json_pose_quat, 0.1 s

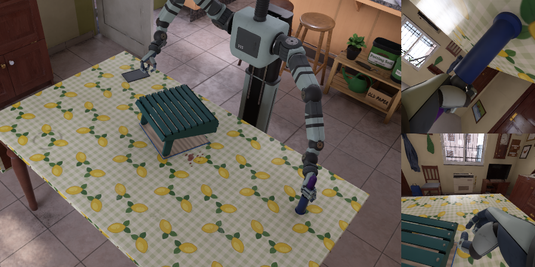R 549 -284 264, 31 62 -72, 86 -51 -7, 3, tips 15 28 90, 15 51 92, 5 37 62, -8 34 55. L 549 717 138, 34 94 -10, -94 34 6, 0, tips 29 -53 87, 16 -30 59, 5 -29 58, -7 -27 53. Base. Camera 1698 955 1449, -58 -44 -69, -66 75 7
{"right": {"position": [0.549, -0.284, 0.264], "rotation": [0.213, -0.811, -0.449, -0.309], "gripper": 0.003, "thumb": [0.015, 0.028, 0.090], "index": [0.015, 0.051, 0.092], "middle": [0.005, 0.037, 0.062], "ring": [-0.008, 0.034, 0.055]}, "left": {"position": [0.549, 0.717, 0.138], "rotation": [0.536, -0.407, 0.621, 0.403], "gripper": 0.000, "thumb": [0.029, -0.053, 0.087], "index": [0.016, -0.030, 0.059], "middle": [0.005, -0.029, 0.058], "ring": [-0.007, -0.027, 0.053]}, "base": [0.000, 0.000, 0.000]}

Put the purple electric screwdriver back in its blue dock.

{"right": {"thumb": [0.015, 0.029, 0.090], "index": [0.015, 0.050, 0.091], "middle": [0.005, 0.036, 0.062], "ring": [-0.008, 0.034, 0.054]}, "left": {"position": [0.548, 0.718, 0.136], "rotation": [0.535, -0.407, 0.621, 0.403], "thumb": [0.029, -0.054, 0.086], "index": [0.018, -0.038, 0.048], "middle": [0.005, -0.038, 0.050], "ring": [-0.008, -0.035, 0.043]}}
